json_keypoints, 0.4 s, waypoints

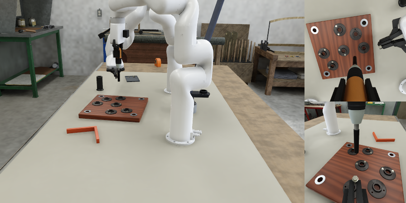R 407 -163 153, -26 87 -42, 96 28 -1, 3. L 378 -51 302, 0 -1 -100, -24 -97 1, 31. Camera 164 1414 565, 2 -94 -34, -100 -3 2
{"right": {"points": [438.2, -267.4, 203.4, 396.3, -166.1, 153.2, 418.3, -159.7, 153.0]}, "left": {"points": [377.7, -50.1, 421.7, 371.9, -76.1, 302.0, 383.9, -26.7, 301.5]}}

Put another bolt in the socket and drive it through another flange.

{"right": {"points": [438.3, -267.5, 203.3, 397.7, -165.8, 153.3, 416.9, -160.2, 153.1]}, "left": {"points": [393.6, -126.8, 465.9, 386.0, -146.1, 346.1, 402.0, -109.9, 345.7]}}
